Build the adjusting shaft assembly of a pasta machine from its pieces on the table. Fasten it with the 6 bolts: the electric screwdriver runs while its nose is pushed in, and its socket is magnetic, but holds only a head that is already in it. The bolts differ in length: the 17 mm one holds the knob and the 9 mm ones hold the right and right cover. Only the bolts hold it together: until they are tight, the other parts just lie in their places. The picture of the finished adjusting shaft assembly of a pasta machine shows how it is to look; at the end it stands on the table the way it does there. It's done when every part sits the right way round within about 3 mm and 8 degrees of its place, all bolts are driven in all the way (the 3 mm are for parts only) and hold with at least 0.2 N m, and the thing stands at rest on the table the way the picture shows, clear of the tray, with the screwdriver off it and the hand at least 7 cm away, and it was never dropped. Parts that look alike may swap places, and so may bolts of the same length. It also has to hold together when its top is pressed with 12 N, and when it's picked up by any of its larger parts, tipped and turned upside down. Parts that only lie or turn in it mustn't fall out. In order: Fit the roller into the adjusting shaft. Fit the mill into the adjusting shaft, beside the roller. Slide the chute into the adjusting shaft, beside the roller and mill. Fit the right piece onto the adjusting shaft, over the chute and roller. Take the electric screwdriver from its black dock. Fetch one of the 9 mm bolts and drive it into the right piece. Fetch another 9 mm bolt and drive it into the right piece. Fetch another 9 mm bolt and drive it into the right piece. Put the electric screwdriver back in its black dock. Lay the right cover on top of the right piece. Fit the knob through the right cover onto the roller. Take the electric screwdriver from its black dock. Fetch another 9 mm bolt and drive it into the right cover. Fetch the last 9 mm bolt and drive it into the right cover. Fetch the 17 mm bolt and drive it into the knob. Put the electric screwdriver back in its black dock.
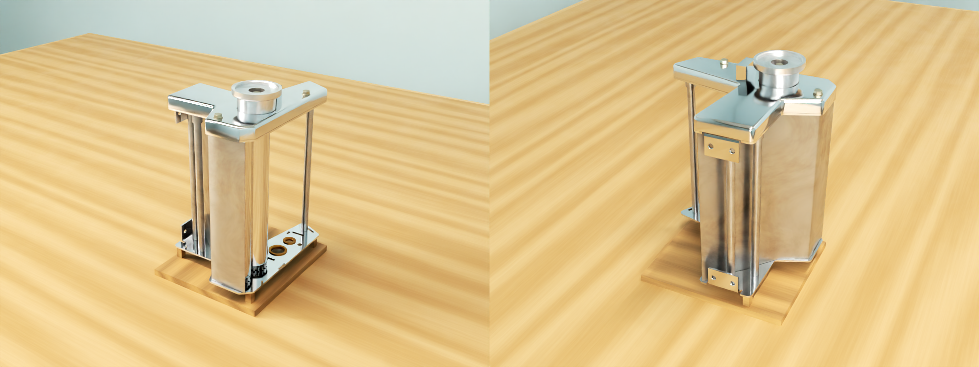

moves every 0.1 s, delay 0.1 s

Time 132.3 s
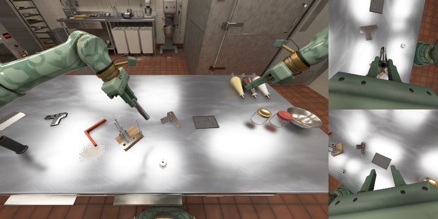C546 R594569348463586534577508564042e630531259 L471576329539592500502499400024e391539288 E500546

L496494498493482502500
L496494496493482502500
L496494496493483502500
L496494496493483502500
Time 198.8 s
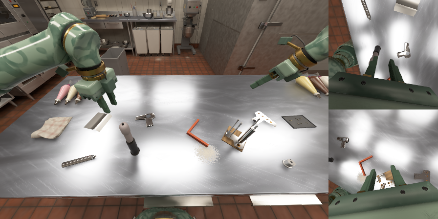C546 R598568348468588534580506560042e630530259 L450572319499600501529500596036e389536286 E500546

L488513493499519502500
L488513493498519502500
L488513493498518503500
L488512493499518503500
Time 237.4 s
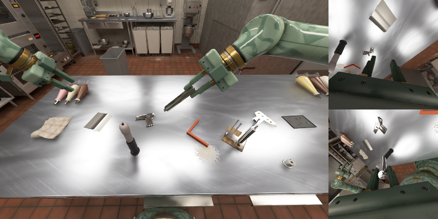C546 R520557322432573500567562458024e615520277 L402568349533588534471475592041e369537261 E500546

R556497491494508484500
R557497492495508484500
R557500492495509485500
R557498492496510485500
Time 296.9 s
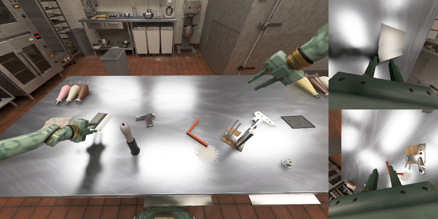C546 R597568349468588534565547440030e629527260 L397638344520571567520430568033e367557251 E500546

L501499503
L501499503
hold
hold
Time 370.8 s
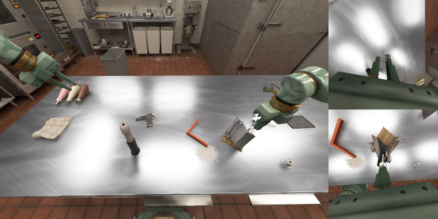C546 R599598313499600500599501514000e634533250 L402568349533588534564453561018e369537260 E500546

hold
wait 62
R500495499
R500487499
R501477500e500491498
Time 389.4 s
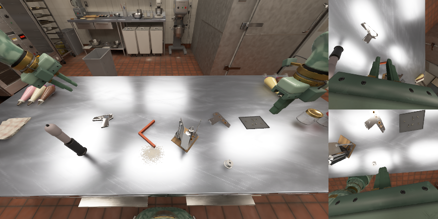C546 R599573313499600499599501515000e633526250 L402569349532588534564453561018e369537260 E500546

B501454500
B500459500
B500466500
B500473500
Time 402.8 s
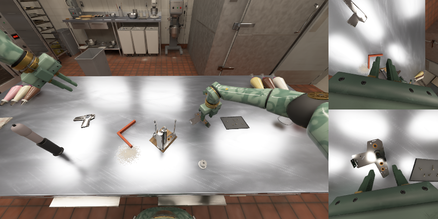C546 R566635355509599508592489538050e596550294 L402569349533588534564453561018e369537261 E500546

R500517499
R501513500
R501510501
R500505501
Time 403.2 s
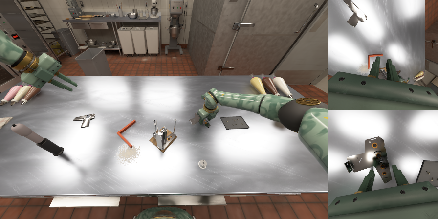C546 R566642355509599508592489538050e593555294 L402569349533588534564453561018e369537261 E500546

hold
hold
R500499499500499500460
R501500499500500500460
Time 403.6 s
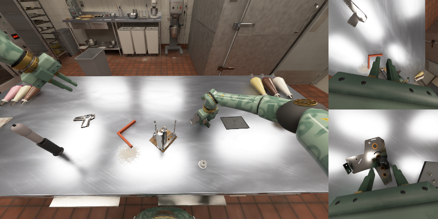C546 R566643356509599508592489538049e593556294 L402569349533588534564453561018e369537261 E500546

R500500499500500500464
hold
R500500500
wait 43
R500497500 L502499499500500500503
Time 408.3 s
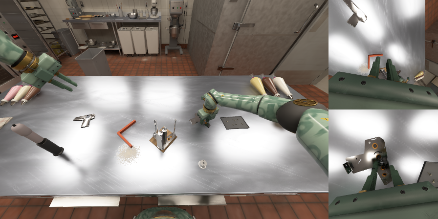C546 R566643356509599508592489538037e593556294 L402569349533588534564453561018e369537261 E500546

R500487500 L509499498501502498500
R501474500 L517498497503504497504
R501461500 L522497496504505496500
R499453500500501501500 L525497495504505495506
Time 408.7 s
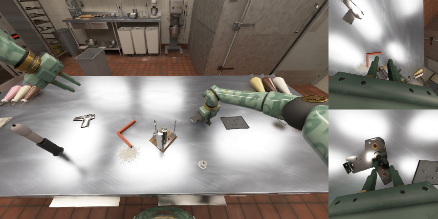C546 R567638356509599508592489538037e595553294 L406569348535587535564451558025e369538260 E500546

R495452498498505505500 L529497496505506494500
R492456495496508509500 L533497496506507494506
R490466493495510513500 L535496496506508494500
R489476492494511514500 L535496495506507494505
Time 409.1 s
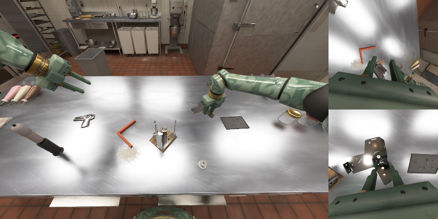C546 R565619355503600505594495533037e600543293 L418568347545581537565442549037e369540259 E500546

R488480491494512514500 L534496495506507493500
R488480492493512514500 L532496494506507493506
R488479492492512514500 L532497494507507494500
R489479492492512514500 L533497495507506494505
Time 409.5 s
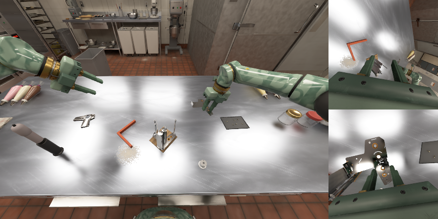C546 R560610352483599498597517516037e603542290 L432566345556573538564432537048e369542260 E500546

R490479493492511513500 L534497495507506493500
R489480493491511513500 L534497495507506493506
R489479493490511513500 L533496496507506494500
R489478492489511513500 L533495496508506494505e504504507
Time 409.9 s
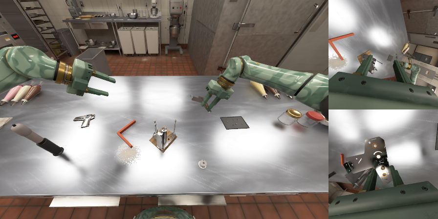C546 R554600348461591490592539494037e606542289 L448565343567563540559423523059e370545262 E500546

R489478493489510512500 L534496495508506494500
R489479493489509512500 L533496494508506494506
R489478492488509512500 L533497494507506494500
R490478492487509512500 L533496494508505493505
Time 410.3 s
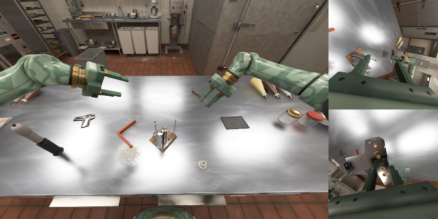C546 R550591345443581483581552473037e607542288 L462564340575552540554416509070e372547265 E500546

R491477493487509512500e502499498 L533495494508505493500
R490476493487508511500 L533494493508505494506
R490476493486508511500 L532494494508505494500
R490477493486507511500 L532495494508504494505
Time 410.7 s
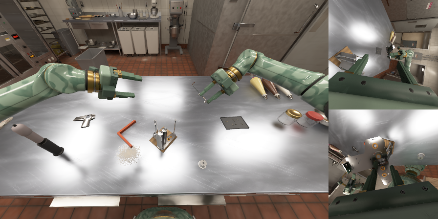C546 R545582343428566477567557453037e608543287 L476562338582540540546411495081e375552270 E500546

R490477493485507511500 L532496494509504494500
R490476493485506511500 L532496494509504494506
R491476492485505511500 L532495494509504494500
R492477492485505510500 L532494494509504493505
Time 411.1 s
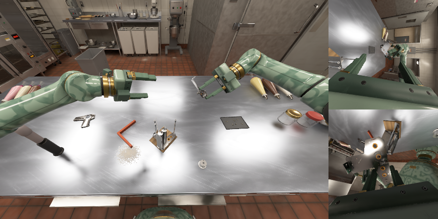C546 R541572340417548472553554435037e608545286 L490560336588528539537409481092e381557275 E500546

R492477493484504510500 L532494494508503493500
R491476493484503510500 L532494495508503494506e519514514
R490476493484503510500 L532495495509503494500
R491476493483503510500 L531496495509503494504
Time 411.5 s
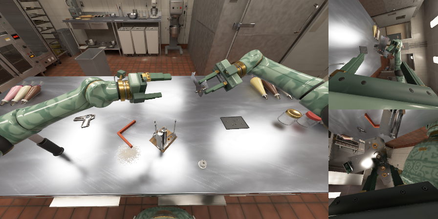C546 R537562337409528468542544420037e609547286 L504558334592515537528409468103e388563280 E500546

R493476493483502510500 L528496495508502494500
R493477493484501510500 L524496495507502495503
R494480495487500509500 L521497495506501496500
R495485496490500507500 L517498496505501496500
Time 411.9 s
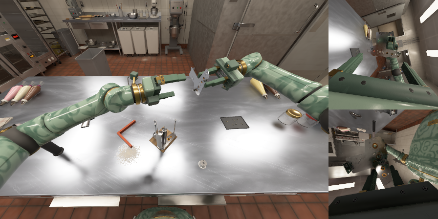C546 R534552334406507467534529411037e610550285 L515556332594504534519412457109e398571284 E500546

R497491497 L510499498
R499497499498500501500
hold
hold
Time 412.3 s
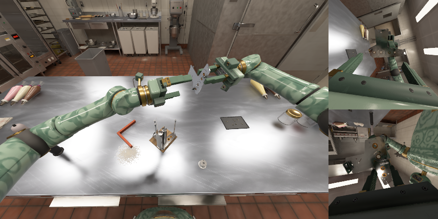C546 R533549334406500466533524409037e609551285 L519556331594500534516413454109e402575285 E500546

R500499499
hold
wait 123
L503499500
L511499503e510501506
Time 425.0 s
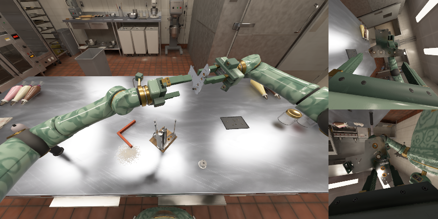C546 R533549334406500466533524409037e609551285 L519556331594500534517412455109e402575285 E500546

L518500505
L520500506
L519499506
L516499505500499500500
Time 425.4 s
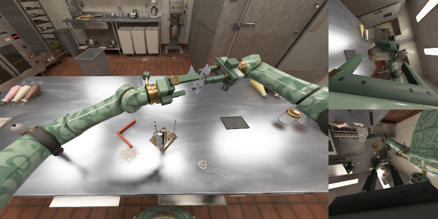C546 R533549334406500466533524409037e609551284 L526556333594500534516412454109e408576288 E500546

L513499505
L512499504
L511499504e510497506
L507500502
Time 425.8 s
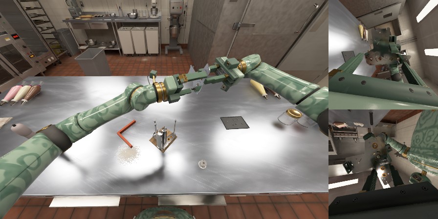C546 R533549334406500466533524409037e609551285 L532556335594500534517412455109e415577290 E500546

hold
hold
L499499499500500500492
hold
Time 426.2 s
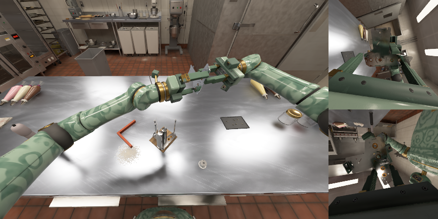C546 R533549334406500466533524409037e610551285 L533556336594500535517412455107e417576291 E500546

L500499499
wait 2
L501499500
L502500500
L502500500
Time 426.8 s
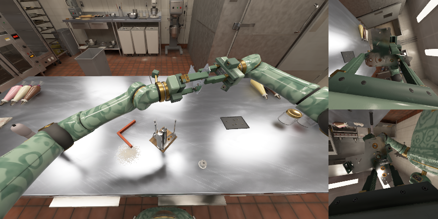C546 R533549334406500466533524409037e610551285 L533556336594500535517412455101e417576291 E500546

hold
hold
L501499499500500500460
L501499499500500500460
L501499499500500500490
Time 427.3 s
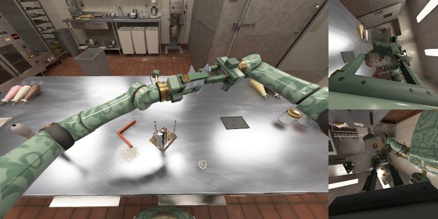C546 R533549334406501466533524409037e610551284 L534556336594500535517412455099e417576291 E500546

L500499499500500500490
L500499500500500500490
hold
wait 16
R499500499500500500514
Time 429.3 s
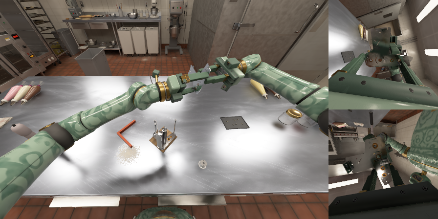C546 R533549334406500466533524409037e609551284 L534556336594500535517412455099e417576291 E500546

hold
hold
L500500499
hold
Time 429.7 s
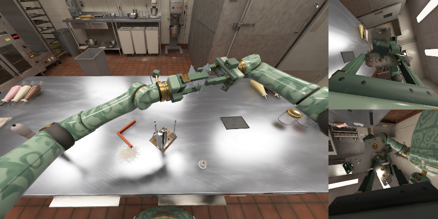C546 R533549334406500466533524409051e609551285 L534556336594500535517412455099e418576291 E500546

R508499502 L500499499
R519499507
R529500511
R535500513501501499500
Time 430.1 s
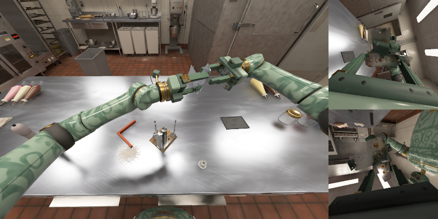C546 R538549336406500466533524409051e609550285 L534556336594500535517412455099e418576291 E500546

R536503513502504496500
R533506510503508492500
R530509507505512489500
R526510505506513488500
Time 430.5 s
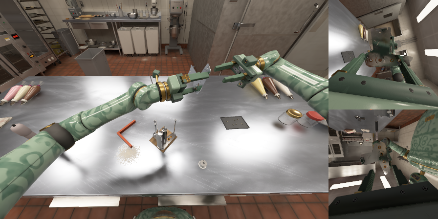C546 R551551340404507472529524407051e611548284 L534556336594500535517412455099e418576291 E500546

R524510505505513487500 L498502498498500502500
R523509505505513487500 L495505497495500506500
R523509505505514487500 L492508496491500509500
R524509505506514487500 L491509494488499512500
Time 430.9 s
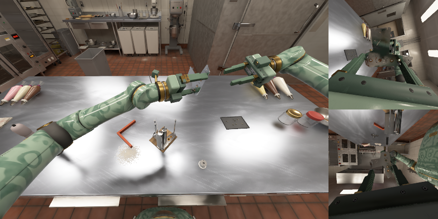C546 R563556343404528495513528405051e620545275 L533558336594507535522411459099e417575291 E500546

R525510506506513487500 L490511493486499514500
R526510506505513487500e514491479 L490511493486499514500
R527510505505514487500 L489511493487498514500
R527509505505514487500 L489510493487497514500
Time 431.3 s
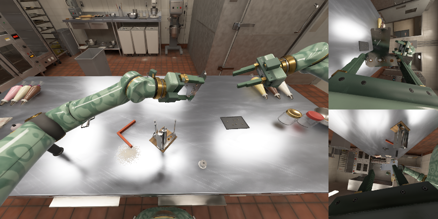C546 R573560346411543513502533406051e626542266 L529562334590529533537411476099e413568294 E500546

R527509505505513487500 L490511493487497514500
R526509505505513487500 L489511494487496514500
R526510505505513487500 L489510493487496515500
R526509504505513487500 L488509493488495515500
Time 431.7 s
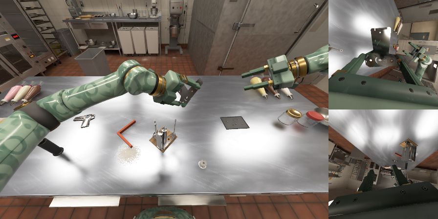C546 R586565348427558536489542410051e631540258 L524568331578555529558419497099e413559297 E500546

R524507503505512488500 L488510493488495515500
R519505503504510490500 L488510493488495514500
R511503502502506494500 L488509492489494514500
L488509492490494515500
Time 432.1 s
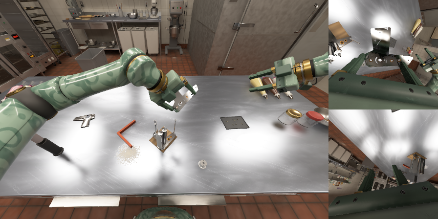C546 R595568350444566550482549415051e634539251 L519572328562575522574434515099e415549300 E500546

L488509493490494515500
L487508493490493515500
L486508492490493516500
L486508492491493516500
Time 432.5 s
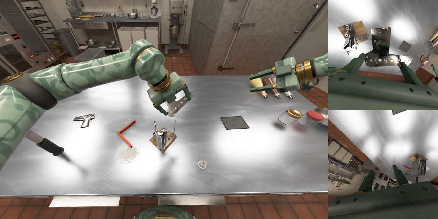C546 R595568350445566550482549415051e634539251 L513577325542590515584455531099e419541302 E500546

L486508492491492516500
L486507492492492516500
L486508492492492516500
L486509492493492516500
